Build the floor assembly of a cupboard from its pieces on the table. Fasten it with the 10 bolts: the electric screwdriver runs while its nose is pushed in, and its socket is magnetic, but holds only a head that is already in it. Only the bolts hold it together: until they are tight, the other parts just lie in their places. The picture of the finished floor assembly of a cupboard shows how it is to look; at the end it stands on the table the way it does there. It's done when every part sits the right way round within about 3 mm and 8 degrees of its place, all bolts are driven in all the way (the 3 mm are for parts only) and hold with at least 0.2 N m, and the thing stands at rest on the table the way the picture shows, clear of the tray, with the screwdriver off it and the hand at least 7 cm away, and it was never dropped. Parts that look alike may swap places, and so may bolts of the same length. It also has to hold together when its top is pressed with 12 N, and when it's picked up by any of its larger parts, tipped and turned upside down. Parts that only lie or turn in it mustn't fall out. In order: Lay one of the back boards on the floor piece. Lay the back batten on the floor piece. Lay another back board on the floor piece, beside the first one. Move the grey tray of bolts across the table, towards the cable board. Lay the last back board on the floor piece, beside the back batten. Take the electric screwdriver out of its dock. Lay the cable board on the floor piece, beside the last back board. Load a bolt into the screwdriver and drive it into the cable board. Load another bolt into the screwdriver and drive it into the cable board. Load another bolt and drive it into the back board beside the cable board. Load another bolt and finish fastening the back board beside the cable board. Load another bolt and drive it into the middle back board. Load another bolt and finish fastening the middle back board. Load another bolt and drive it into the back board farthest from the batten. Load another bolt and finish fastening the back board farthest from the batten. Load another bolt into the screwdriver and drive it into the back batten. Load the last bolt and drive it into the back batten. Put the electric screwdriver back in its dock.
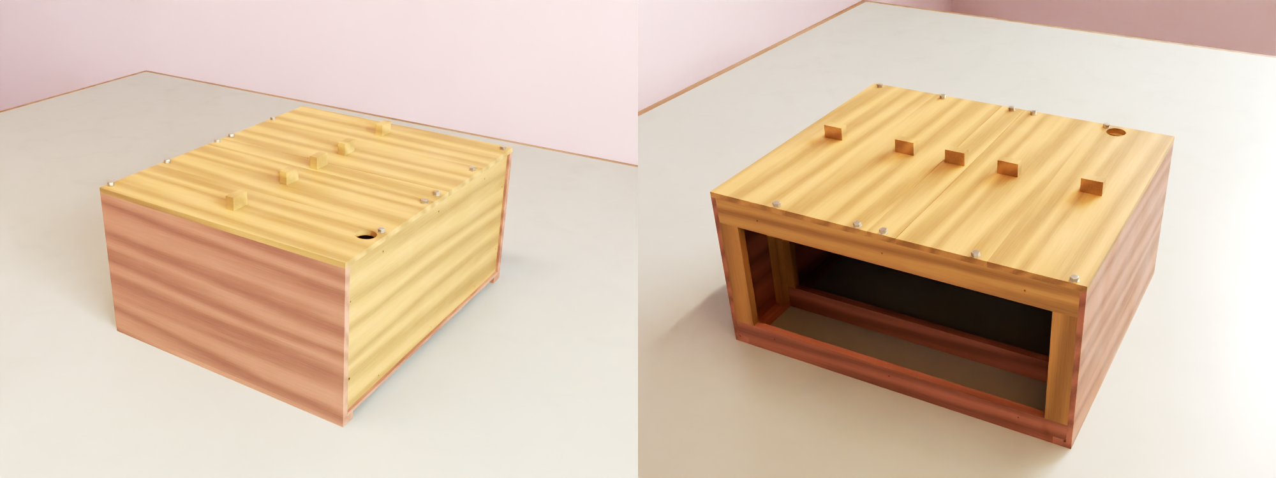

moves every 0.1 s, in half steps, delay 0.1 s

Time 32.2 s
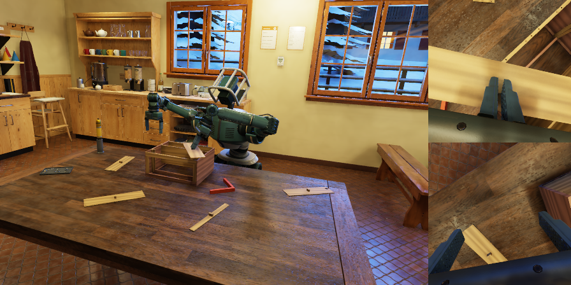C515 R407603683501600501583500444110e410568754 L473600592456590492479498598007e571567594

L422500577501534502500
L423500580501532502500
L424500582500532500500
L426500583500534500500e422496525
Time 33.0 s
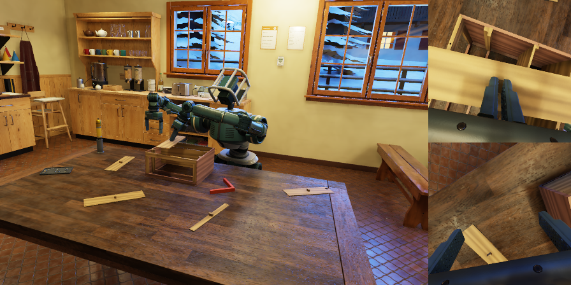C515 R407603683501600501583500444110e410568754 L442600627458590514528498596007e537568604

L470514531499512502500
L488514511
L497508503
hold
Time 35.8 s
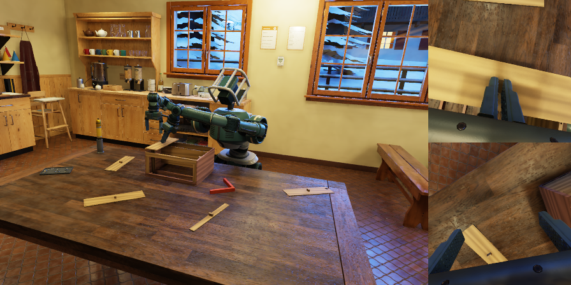C515 R407603683501600501583500444110e410568754 L430608634458589516533498594007e526572611

L500520500
L502512499
L506508500
L509508498501502498500
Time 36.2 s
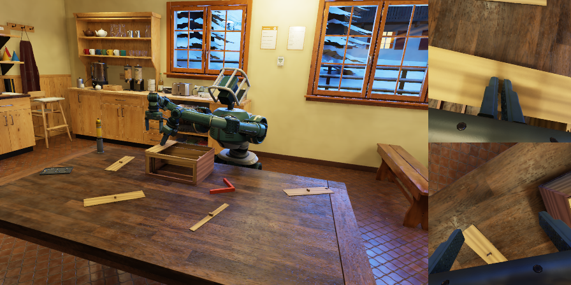C515 R407603683501600501583500444110e410568754 L430611634457589516533499594007e527574609

L504506501
L497506503
L496506501
L499504498
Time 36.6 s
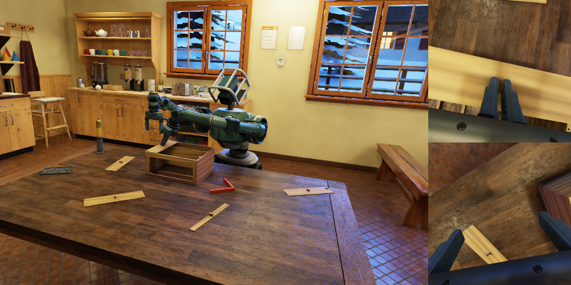C515 R408603683501600501583500444110e410568754 L430611634458589517534498594007e527574610

L503504497
L505504495
L502504499
L498504499
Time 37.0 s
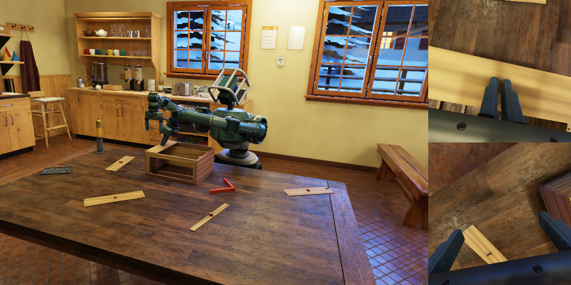C515 R407603683501600501583500444110e410568754 L430611633458589517534498594007e527574609

hold
L500502500
hold
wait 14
L501502498500500500515
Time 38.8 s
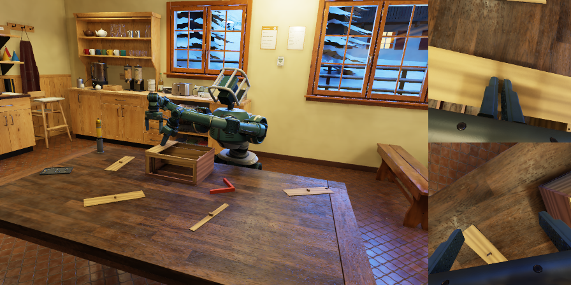C515 R407603683501600501583500444110e410568754 L430611633458589517534498594007e527574610

hold
hold
L500502500
L500500500
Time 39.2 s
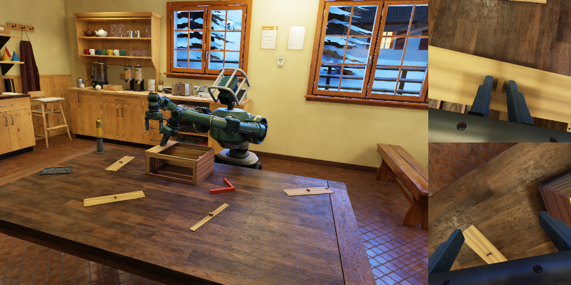C515 R407603683501600501583500444110e410568754 L431611633458589517534498594022e527574609

L500490500
L500478500
L505458497
L514444494
L521440492
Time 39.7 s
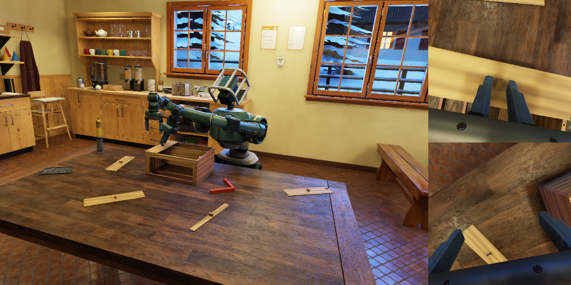C515 R407603683501600501583500444110e410568754 L431605633458589517534498594022e528570610

L523444494
L518458495
L514474496
L507488498
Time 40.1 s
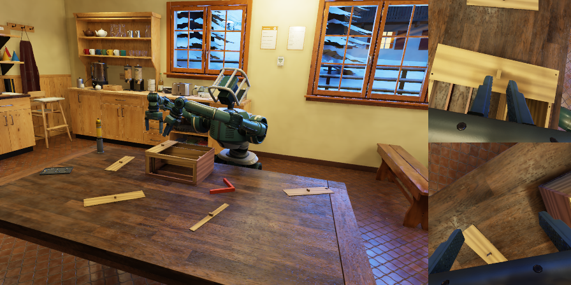C515 R407603683501600501583500444110e410568754 L436595632458589517534498594022e531566609

L502496499
hold
hold
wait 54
L503500497500498500500
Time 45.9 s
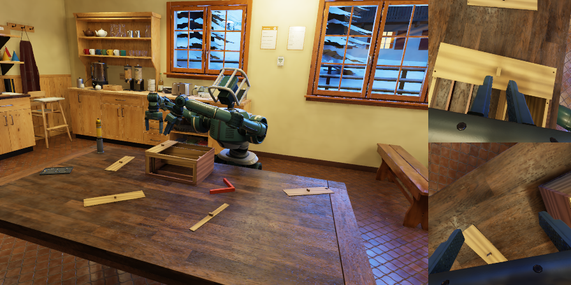C515 R407603683501600501583500444110e410568754 L436594631458589517534498594022e531565609

L511500482501494498500
L523500465499490498500
L535500443499484496500
L546498426499478496500
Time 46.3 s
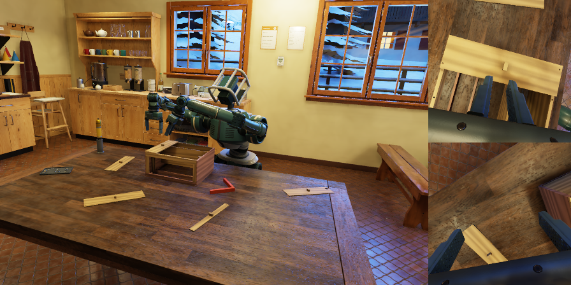C515 R407603683501600501583500444110e410568754 L441594624459590513527498596022e536565606

L551500417499474496500
L554502414497474495500
L557502410497474495500
L558500408499474498500
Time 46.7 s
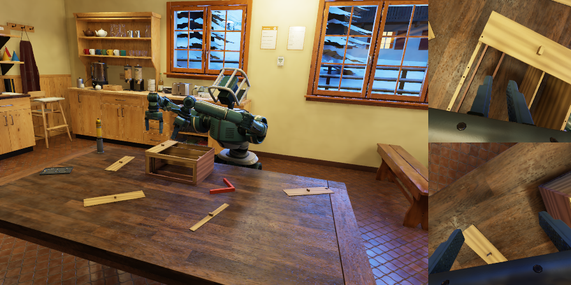C515 R407603683501600501583500444110e410568754 L452594606460591504508499600022e547565600

L558502408499472498500
L556504408499472498500e552496486
L556504408496472499500
L556504408496472499500
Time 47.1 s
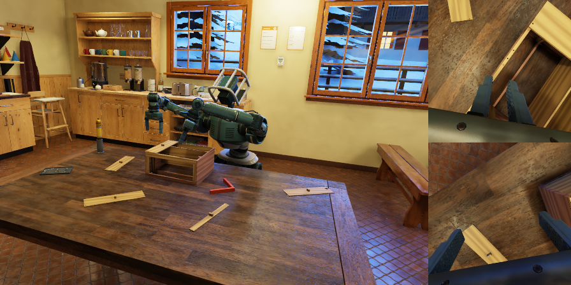C515 R407603683501600501583500444110e410568754 L464595586461592495487500599022e558565597

L555508410498472499500
L555512410498472501505
L554520412497472503500
L551528415497472503500
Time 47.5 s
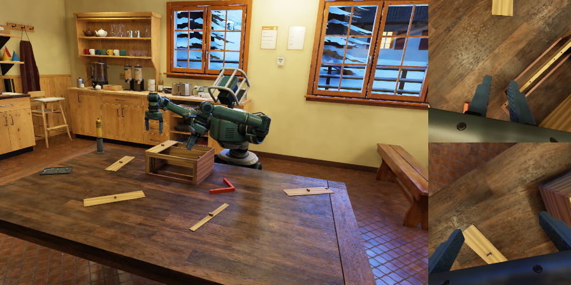C515 R407603683501600501583500444110e410568754 L476597566462591485467501594027e567567594

L551534415496472501500
L550536414495472503500
L547542416496472505500
L547550418496472505500
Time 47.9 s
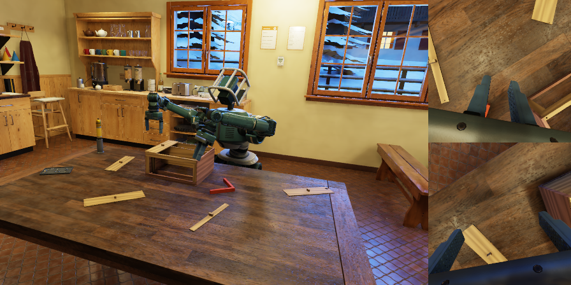C515 R407603683501600501583500444110e410568754 L486605548464590475448502585027e574572592

L547554424496474505505
L545556430496474505500
L543558429496474507500
L542560427496474507500
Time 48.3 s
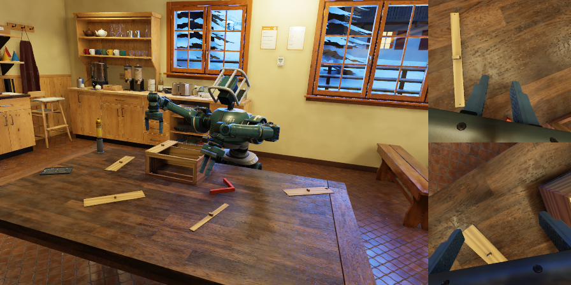C515 R407603683501600501583500444110e410568754 L496617532465588466432502574032e578578591

L544562425496474507500
L543560429495474509504
L542554435495476509500
L532544445496482507500
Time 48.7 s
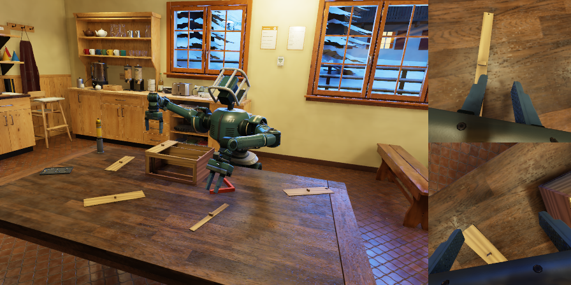C515 R407603683501600501583500444110e410568754 L505630516467585458420499560036e579585590

L515532461497490503500
L502522478498494501500
hold
hold
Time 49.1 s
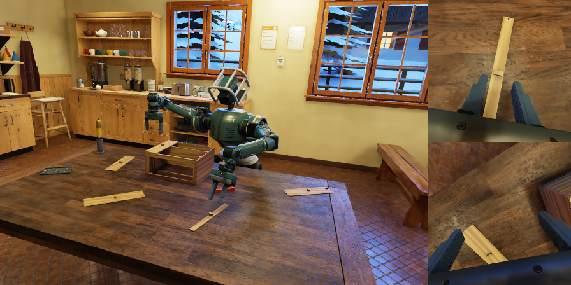C515 R407603683501600501583500444110e410568754 L507635510468583455417498555036e577588590

hold
L500500500
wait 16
L498502499
L496514493
L492530485
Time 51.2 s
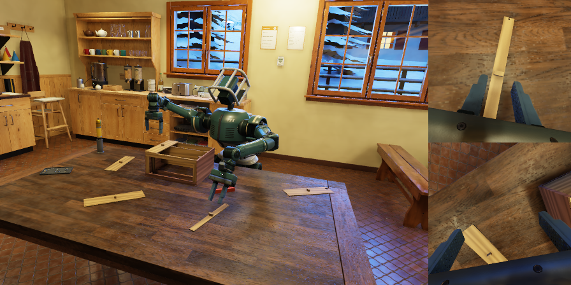C515 R407603683501600501583500444110e410568754 L507635510468583455417498555036e576589590

L486542477
L482546474
L485540479
L490528485
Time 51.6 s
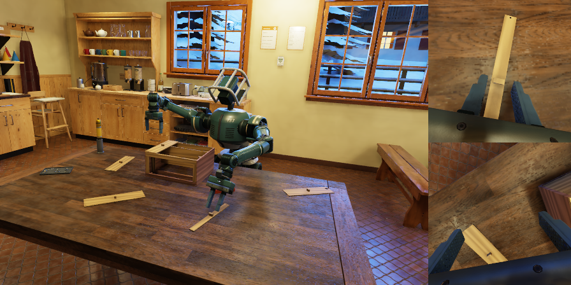C515 R407603683501600501583500444110e410568754 L504644506468583455417498555036e567594590

L495514490
hold
hold
L502500501500500500464
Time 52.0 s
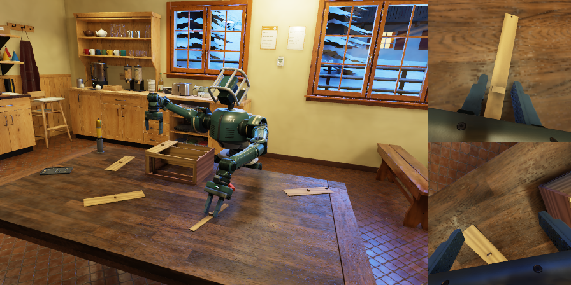C515 R407603683501600501583500444110e410568754 L503646504468583455417498555036e564595591

hold
L500500500
hold
hold
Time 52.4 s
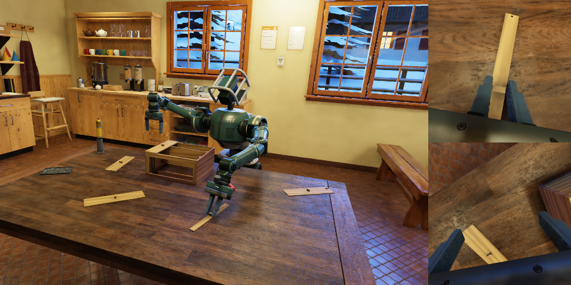C515 R407603683501600501583500444110e410568754 L503646504468583455417498555018e564595591

hold
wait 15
R494504498500504500495 L499492502
R480512496500514500500 L501476502
R462522493500526500486 L498452508
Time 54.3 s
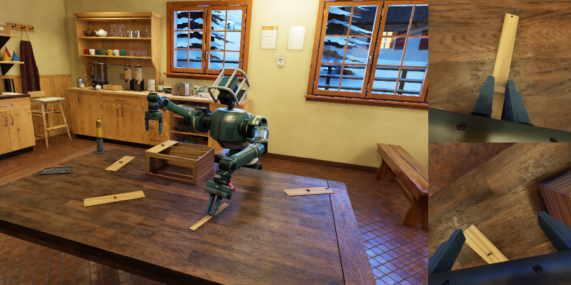C515 R406604682501600501580500441105e410568753 L503644504468583455417498555017e565594591

R445530490500540500500 L490428520
R433538487500550500485 L479418538
R425544487500556500500 L472420554e529446500
R419548485499558502483e490514476 L464426567
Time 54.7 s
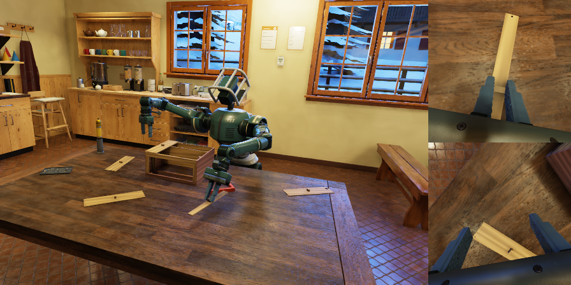C515 R393612680502600501556500417081e408569750 L499628512468583454417498555017e570585590

R415548484499560502500e488520469 L463426572502502501500
R415546484499560502483 L458428573
R417542485499558502500 L456428573
R417542485499558502483 L455430577
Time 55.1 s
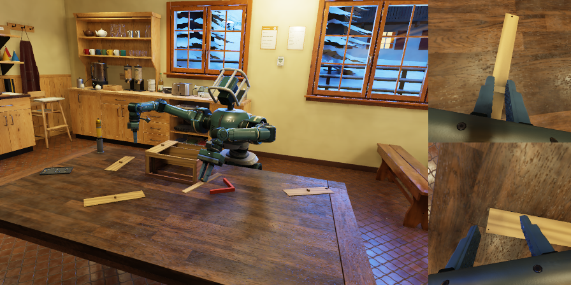C515 R376622677502600501515500401055e406572743 L491613527468583455417498556017e572576591

R417544485499560502500e489518451 L456436581
R420544488499558502485 L453444582
R426542489499552502500 L449452583
R437532488499544502495 L448458587e471462515
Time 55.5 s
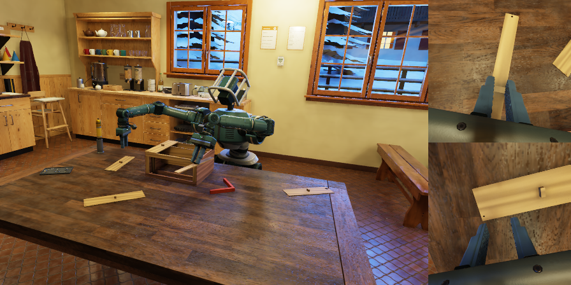C515 R360631674501600500473501404032e404575732 L481601545468583455417498556017e569568594

R455522489499532502500 L447466591500502500500
R473514492499518502500 L446472593
L446482593
L446486593
